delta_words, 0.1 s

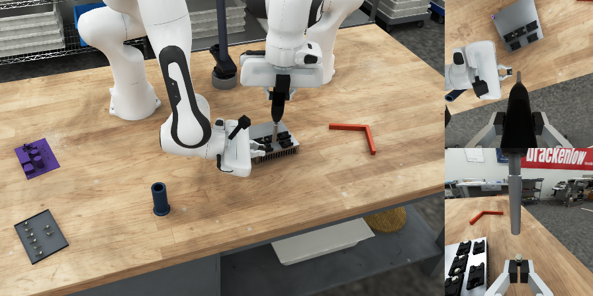R 109 804 864, 99 16 0, 0 -1 -100, 3. L 146 616 868, 0 100 0, 100 0 -4, 34. Camera 917, 0 68 74, 100 0 0

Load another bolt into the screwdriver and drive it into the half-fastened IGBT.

R right 21 down 3 away 4 tipright 3 open 2 L up 1 close 34
